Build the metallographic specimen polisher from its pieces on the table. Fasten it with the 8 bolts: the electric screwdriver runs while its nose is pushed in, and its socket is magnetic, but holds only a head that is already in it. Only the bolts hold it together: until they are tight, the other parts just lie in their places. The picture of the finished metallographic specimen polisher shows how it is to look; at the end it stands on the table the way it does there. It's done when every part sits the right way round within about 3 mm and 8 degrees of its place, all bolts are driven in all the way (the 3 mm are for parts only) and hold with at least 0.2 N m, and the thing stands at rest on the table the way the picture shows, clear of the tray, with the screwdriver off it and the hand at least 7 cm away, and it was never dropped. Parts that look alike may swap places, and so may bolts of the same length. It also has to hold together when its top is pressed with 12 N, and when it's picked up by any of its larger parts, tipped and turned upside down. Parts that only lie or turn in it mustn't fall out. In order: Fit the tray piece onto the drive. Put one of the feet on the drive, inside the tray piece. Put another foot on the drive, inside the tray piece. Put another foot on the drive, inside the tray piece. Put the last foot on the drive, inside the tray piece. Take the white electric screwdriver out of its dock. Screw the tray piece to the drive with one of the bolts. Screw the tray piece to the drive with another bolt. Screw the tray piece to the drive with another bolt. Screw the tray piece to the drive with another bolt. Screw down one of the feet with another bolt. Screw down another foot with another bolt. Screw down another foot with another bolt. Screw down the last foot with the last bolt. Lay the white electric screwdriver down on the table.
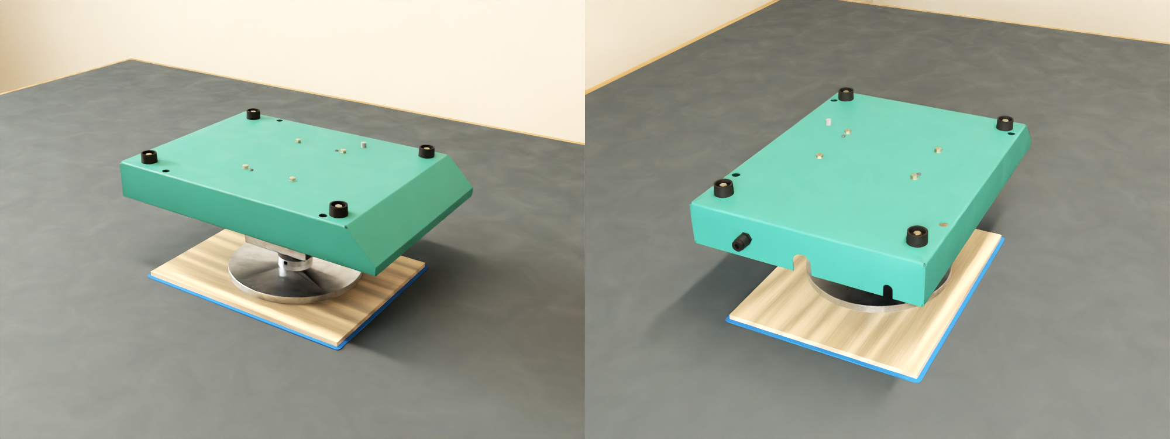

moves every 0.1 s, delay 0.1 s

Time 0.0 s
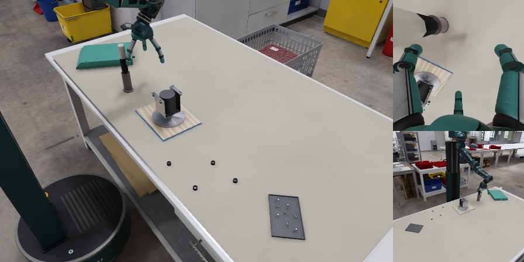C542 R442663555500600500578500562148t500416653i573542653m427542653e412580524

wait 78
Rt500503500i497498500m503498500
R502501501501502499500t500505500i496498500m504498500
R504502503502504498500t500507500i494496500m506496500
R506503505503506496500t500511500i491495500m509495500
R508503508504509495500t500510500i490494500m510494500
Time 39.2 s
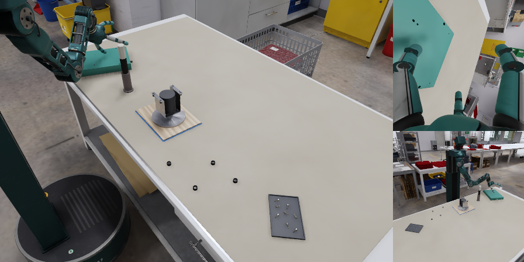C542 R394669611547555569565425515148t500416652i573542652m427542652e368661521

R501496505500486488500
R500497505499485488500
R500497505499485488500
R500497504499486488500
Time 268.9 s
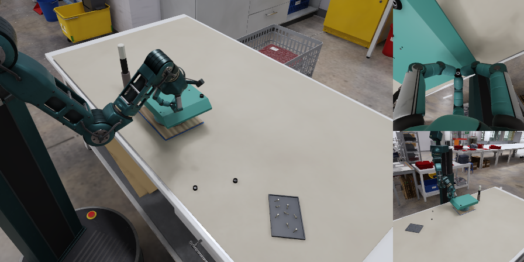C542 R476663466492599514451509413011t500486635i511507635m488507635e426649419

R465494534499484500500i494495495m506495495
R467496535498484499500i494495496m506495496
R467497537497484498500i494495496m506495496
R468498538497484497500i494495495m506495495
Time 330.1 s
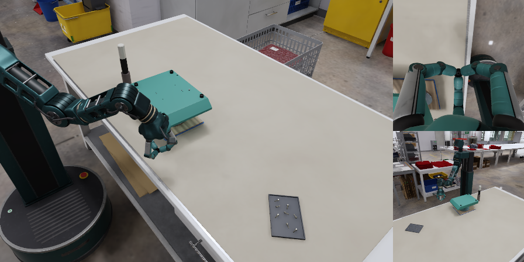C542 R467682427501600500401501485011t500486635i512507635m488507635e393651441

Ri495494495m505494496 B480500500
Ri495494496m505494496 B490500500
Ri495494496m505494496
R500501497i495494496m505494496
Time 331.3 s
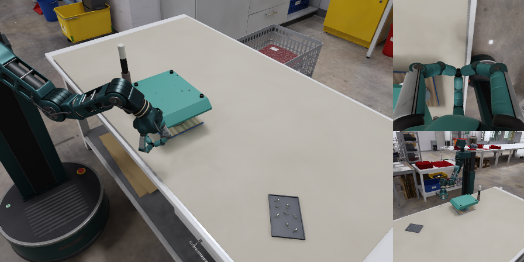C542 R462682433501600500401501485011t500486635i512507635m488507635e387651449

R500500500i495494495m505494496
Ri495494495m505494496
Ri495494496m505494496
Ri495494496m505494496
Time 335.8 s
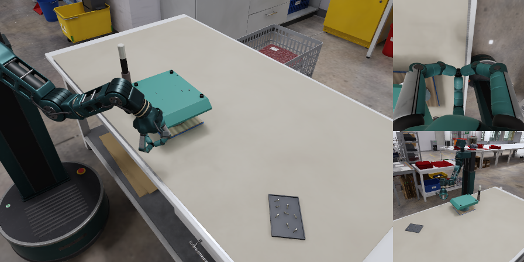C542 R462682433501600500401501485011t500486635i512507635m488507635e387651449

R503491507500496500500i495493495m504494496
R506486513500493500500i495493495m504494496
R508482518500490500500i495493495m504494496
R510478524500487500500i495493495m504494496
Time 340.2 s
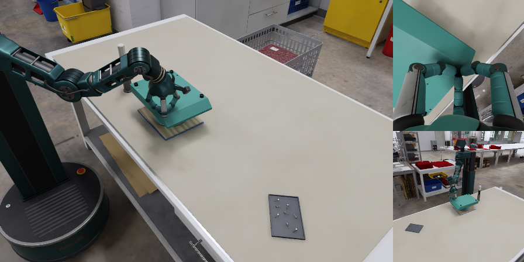C542 R470671465500600500422500437011t500486635i512507635m488507635e397640461

R500503500i496493495m504493495
Ri496493495m504493495
Ri496495496m503495496
Rt500502499i499498499m501498499
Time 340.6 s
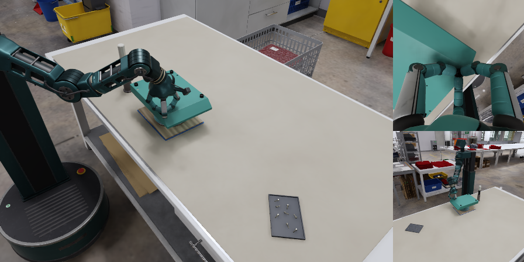C542 R470672465500600500422500437011t500486635i512507635m488507635e397640461

Rt500499500i500500501m500500501
Rt500498500i501501500m499501500
Rt500498500i502501500m498501500
Rt500498499i502501499
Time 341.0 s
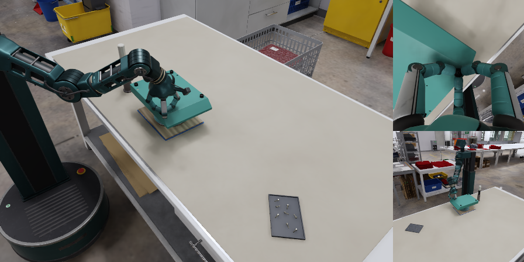C542 R470672465500600500422500437014t500484636i513508636m487508636e397640461

Rt500498500m498501500
Ri502501500
Rt500498501i502501501m498501500
Rt500494501i505503501m495503501
R500499500
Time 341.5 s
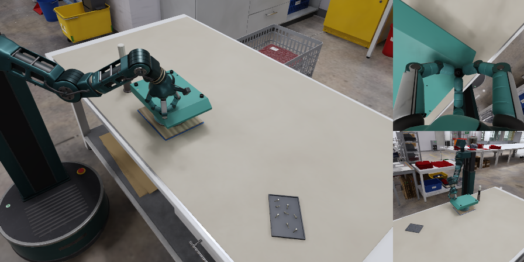C542 R470672465500600500422500437020t500482636i516509636m484509636e397640461

hold
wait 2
Rt500499500i502501500m499501500
R500496500
R500491500t500499500m498501500
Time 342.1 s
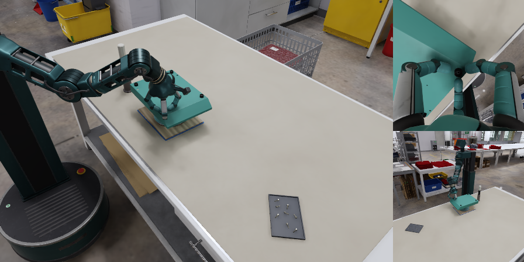C542 R471672465500600500422500437030t500476636i520512636m480512637e397640461

R500486500t500499500
R499484500t500499500
R499489500
hold
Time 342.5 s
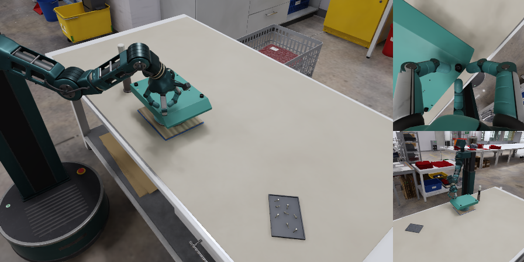C542 R470666465500600500422500437033t500475636i521512636m478513637e398638461

R500499499
hold
R500500500
hold
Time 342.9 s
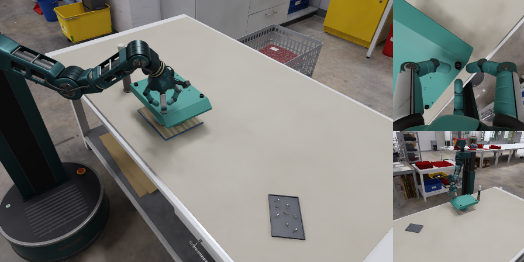C542 R470665465500600500422500437033t500475636i521512636m478513637e398637461

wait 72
R500497500
R500494500
R500492500
R500492501
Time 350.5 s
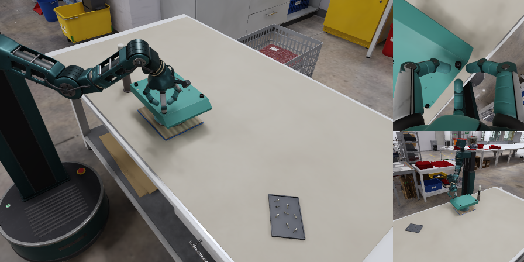C542 R470664465500600500422500437033t500475636i521512636m478513637e398637461

R500492500
R500493500
R500495500
hold
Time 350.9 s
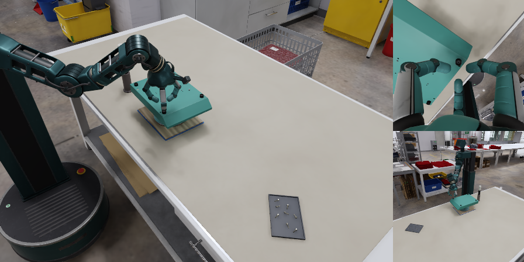C542 R470661465500600500422500437033t500475636i521512636m478513637e399635461

hold
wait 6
Rt500498502i502501502m498501501
Rt500487510i512507510m489506510
Rt500469517i530517517m471517517
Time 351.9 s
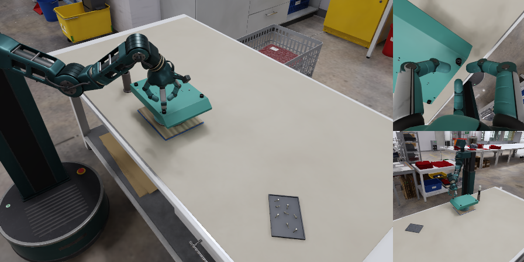C542 R471660465500600500422500437036t500474638i523513638m477513638e399635461

Rt500452514i539522514m462522514
Rt500459506i534520506m465520506
Rt500473499i524514499m475514499
hold
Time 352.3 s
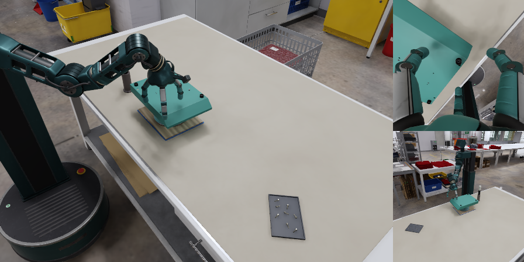C542 R470660465500600500422500437133t500423654i564537654m436537655e399635461

hold
hold
hold
hold
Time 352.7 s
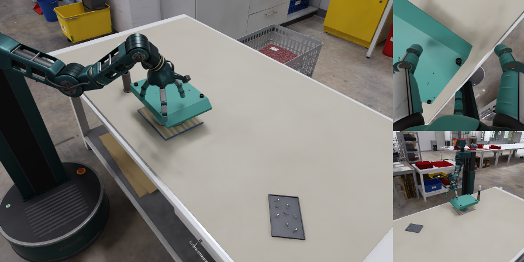C542 R470660465500600500422500437148t500416653i572542653m427542653e399635461

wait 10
Rt500501500i499500500m501500500
R500500500499499500500t500503501i496498502m504497502
R499499499497499500500t500510502i487493504m513492504
R499498499495498499500t500520504i474485505m526485505
R500498500492496499500t500528504i463478503m537478503
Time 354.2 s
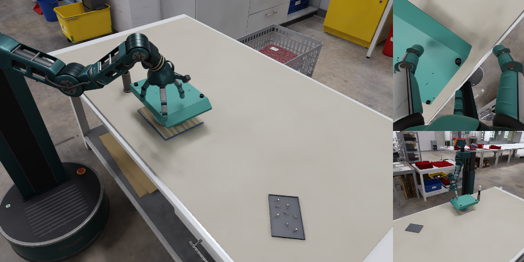C542 R470660465500600498422499437141t500420654i568539655m432539655e400635462

R499497500489494499500t500525501i467481499m533481499
R499495500486493498500t500483495i520512494m480512494
R499495499484492498500t500489496i512507495m488507495
R499494500483491498500t500508496i505503495m495503495
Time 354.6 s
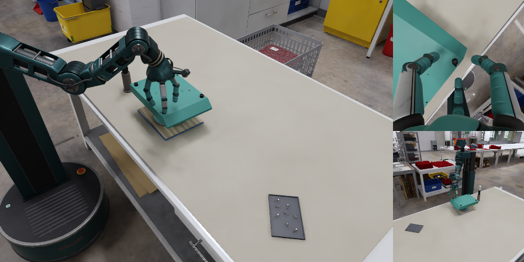C542 R470659464503598483428490432080t500442657i538522657m462522657e400635466

R499494500483492498500t500514498i497498497m503498497
R499494500483492498500t500501499i505503499m494503499
R498494499483492499500t500487499i513507499m487507499
R497494500483492499500t500489500i505503500m495503500
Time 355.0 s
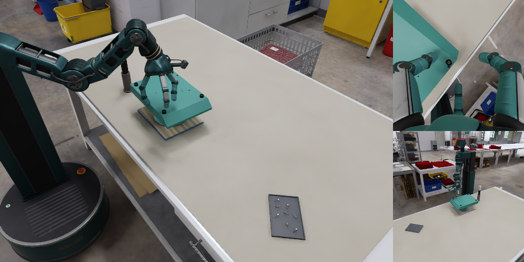C542 R470656463510591459436474427095t500444653i548528653m452528653e399637473

R497493500483492499500t500497500i504502500m497502500
R496494500483492499500t500501500i499500500m501500500
R495494500483492498500t500497500i505503500m495503500
R493494501483492499500t500497500i501500500m499500500
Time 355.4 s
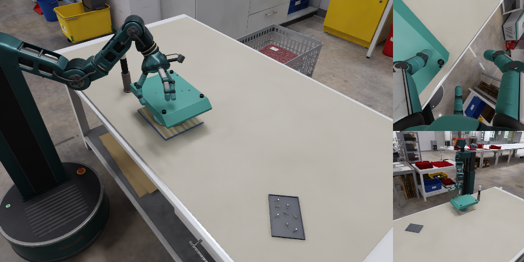C542 R469653463518577439445457429112t500435653i555532653m445532653e397641479

R492494501483492499500t500496500i505503500m495503500
R492494502483492499500t500501500i501501500m499501500
R491495502483493500500t500500499i502501500m498501500
R491495502483493500500t500502500i500500499
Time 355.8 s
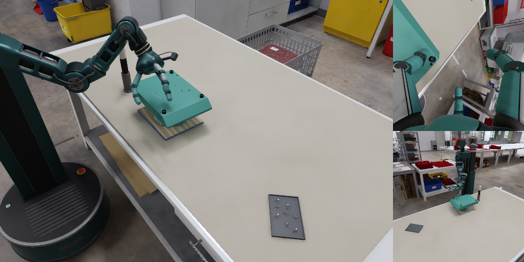C542 R466650463528559425452441435120t500432653i559534653m441534653e392647485

R491495502483493501500t500501500i499499500m501499500
R490495502483492501500t500502500i499500500m500500499
R489495502483492501500i497498500m501499500
R489495503483493502500t500510501i487492501m512493501
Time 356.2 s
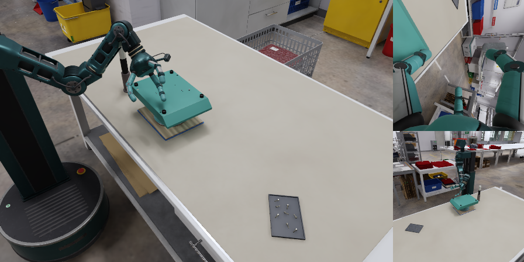C542 R462647463537539416460425447117t500433653i558534652m442534653e385654489

R489495503483494502500t500520500i474485499m525485500
R489495503483493502500t500530497i463479493m537478494
R489495504483493503500t500495499i507504499m494503499
R489495505482494503500t500491500i513508501m488507500
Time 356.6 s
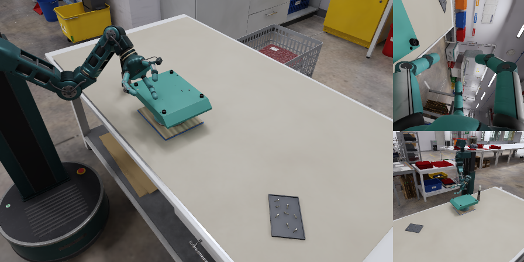C542 R458644465546518413467413464066t500454652i533519651m465520652e378661491

R489495506482494503500t500485500i521512502m480512501
R489495506483493503500t500501500i503502500m497502500
R488495506483493502500t500497500i504502500m496502500
R487495506483494502500t500499500i501501500m499501500
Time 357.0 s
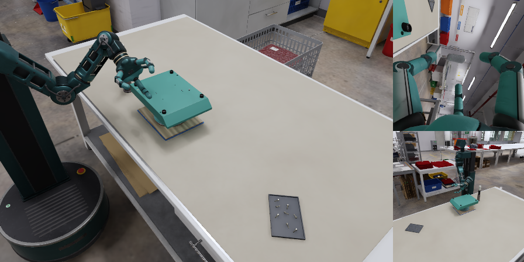C542 R453641467555498416474405485095t500444652i548528653m452528653e370667492

R487495508483495503500i502501500
R488495508482495503500t500501500i499500500m501500500
R488495509482494502500
R487496509482494502500
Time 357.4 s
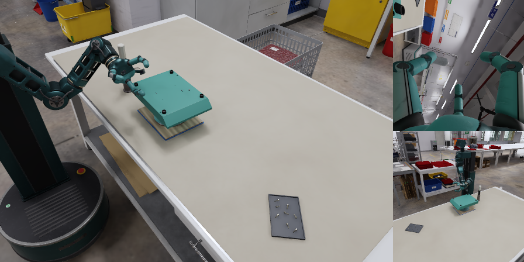C542 R448638471563479425478403509097t500443652i549528653m451528653e361672491

R486496509482495503500t500504500i495497500m505497500
R486496510482496503500t500513499i485491498m515491498
R487496511483495502500t500523497i473484494m527484494
R487498512483495502500t500500501i502501500m498501500
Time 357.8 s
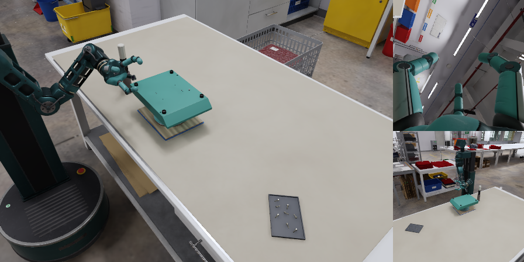C542 R442636475570463438480408533083t500449652i543525652m457525652e352677488

R487500513482496502500t500492501
R488501514482496502500t500489501
R490502515482496502500
R492503516482497501500
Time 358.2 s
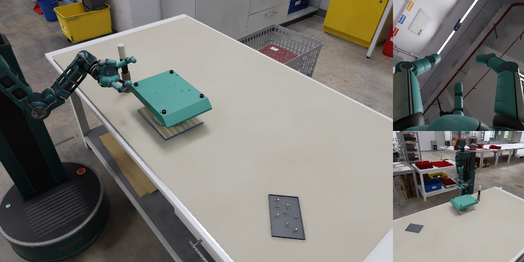C542 R437635482575452455480419555082t500450652i543525652m457525652e343681484

R493504517481497501500
R493506518481497502500
R494507517482497502500
R494507517482496502500
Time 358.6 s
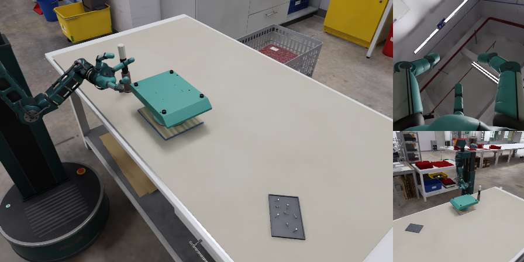C542 R434637489578444474479437574086t500449652i544526652m455526652e336683481

R494509517482496502500
R494509518482497502500
R494508518482497502500
R494509519481497502500
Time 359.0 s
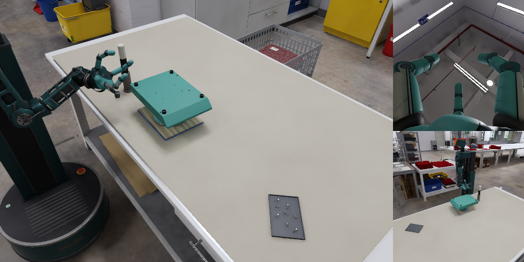C542 R431640498581442494477458588086t500449652i544526652m455526652e331684477

R494509518481498502500
R493508518482498502500
R493507518482497502500
R492508517482498502500
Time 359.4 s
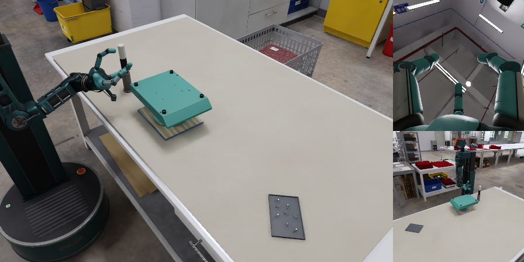C542 R428644506583445513474483595086t500449652i544526652m455526652e327684474

R491508517482498502500
R491508517481498501500
R490508516481498501500
R490510515482498501500
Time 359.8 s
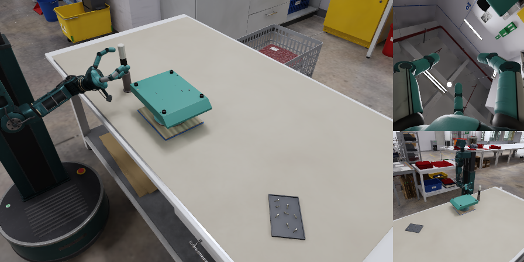C542 R425648515584454529472510595086t500449652i544526652m455526652e323684471

R490510515482498501500
R490511516481498501500
R490511516481498500500
R490511515482498500500
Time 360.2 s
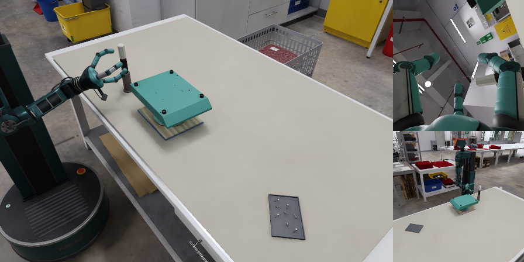C542 R420653522583465543469535588086t500449652i544526652m455526652e319684467

R489511514482498500500
R489510513482498500500
R489511513481498499500
R489512513481498499500t500501500i499500500m501499500
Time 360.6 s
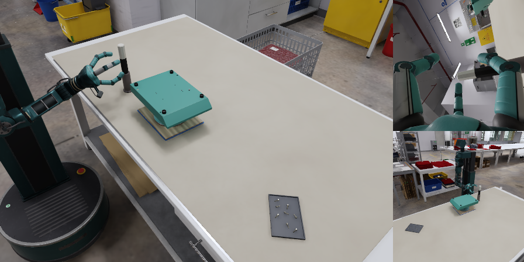C542 R415658528582479553467558574086t500449652i544526652m455526652e316684464

R489512513482498499500
R490511512482498499500
R493510512484499499500t500503500i496498500m504498500
R496510511486499499500t500509499i489494499m510494499
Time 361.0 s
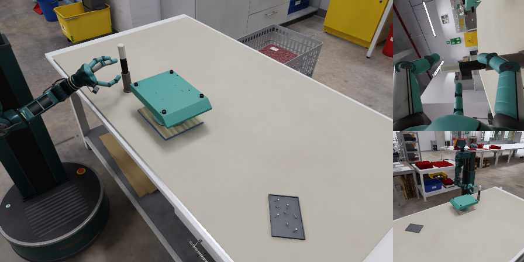C542 R411664534581494559466577554085t500450652i544525652m456525652e314683461

R499508511489499499500t500501500i499500500m501500500
R502506509492499499500
R503503507495499499500
R504501504t500498500
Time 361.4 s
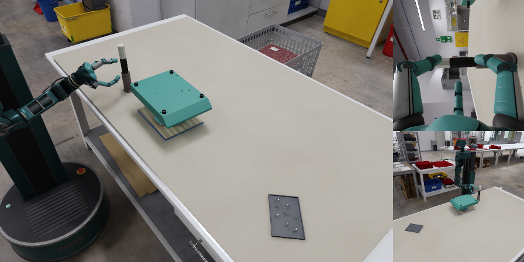C542 R410667539580503560467586540077t500453652i540523652m460523652e315684462

R503500503
R502500501
hold
hold
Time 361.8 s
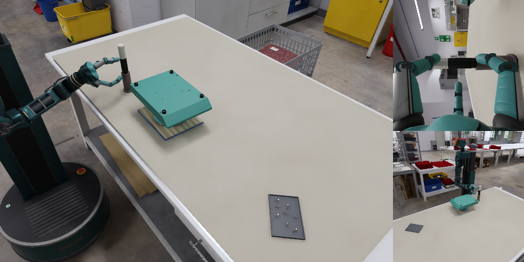C542 R411668540580503560468587538081t500451652i542524652m458524652e316684463

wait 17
R500500501i499500500m501500500
R502500502t500507499i492495499m508495499
R505500504t500514498i483490497m517490497
R510500508t500522495i473485492m527485492
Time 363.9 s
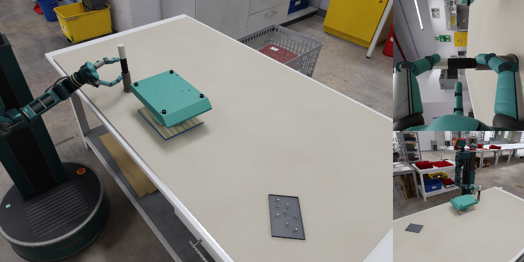C542 R412668541580503560468587538077t500452652i540523652m460523652e316684463

R513499511t500496501i506503501m494503501
R514499511
R513499510
R510500508
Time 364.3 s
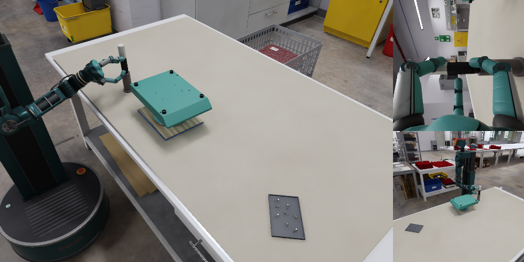C542 R417668545580503560468587538062t500458652i533519651m467519652e320684468

R507501505
hold
hold
hold
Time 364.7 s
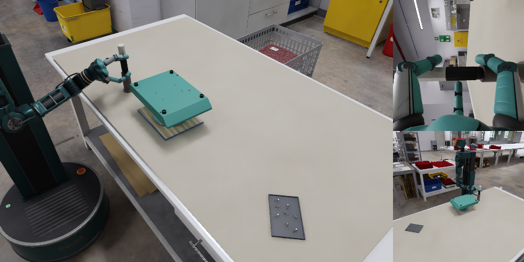C542 R420668547580503560468587538075t500454652i540523652m460523652e323684471

Rt500505500i496498500m504498500
hold
Rt500505500i496498500m504498500
Rt500501500i499499500m501499500
Rt500510498i487493497m513493497
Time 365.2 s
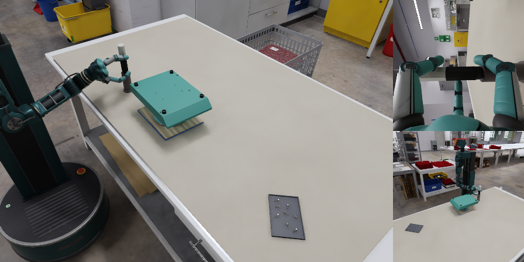C542 R420668547580503560468587538067t500459652i537521652m463521652e323684471

Rt500520494i475486491m525486491
Rt500526491i469482486m531482486
Rt500491502i509505503m491505503
Rt500483504i515509505m487507504
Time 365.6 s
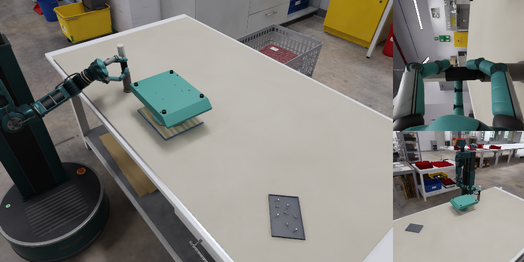C542 R420668547580503560467587538035t500475648i521512648m476514649e323684471

Rt500481505i518510505m486508504
Rt500494501i509505502m494504501
Ri501500500m501500500
Rt500508499i492496499m505497499
